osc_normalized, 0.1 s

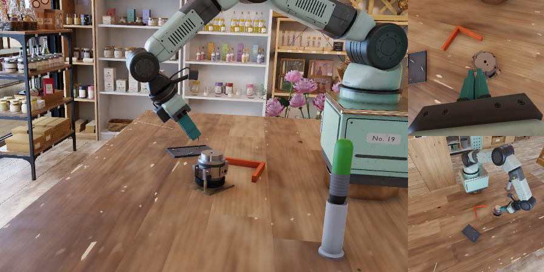R 456 79 144, -52 -31 -79, -48 88 -2, 6. Camera 312 1168 430, 10 -96 -26, -99 -11 3

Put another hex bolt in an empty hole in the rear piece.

[-0.014, 0.030, -0.051, -0.012, 0.024, -0.040, 0.89]
